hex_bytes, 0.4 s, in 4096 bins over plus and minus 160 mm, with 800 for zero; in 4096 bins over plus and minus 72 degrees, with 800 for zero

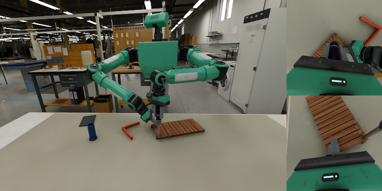R 75 478 782, 67 74 -6, -9 0 -100, 0. L 71 359 682, 0 100 0, -72 0 70, 29. Base. Camera 515, -1 33 94, 100 4 0

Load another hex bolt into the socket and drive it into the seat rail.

800800800800800800F99800800800800800800FF3800800800
